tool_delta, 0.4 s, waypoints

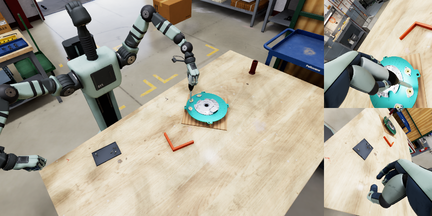R -605 788 422, 0 100 0, 92 0 40, 7, tips 14 25 91, 15 54 92, 6 36 62, -8 34 55. L 124 771 940, -4 100 -6, -43 3 90, 27, tips 13 -19 105, 20 -58 105, 5 -58 105, -8 -36 47. Base. Camera 983, -5 72 69, 100 7 0

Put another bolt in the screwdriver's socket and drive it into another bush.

R500500500t500500500i500501500m500500499r500500500 L489507497500499500484t503471490i498514496m500513495r500500500 B500500500
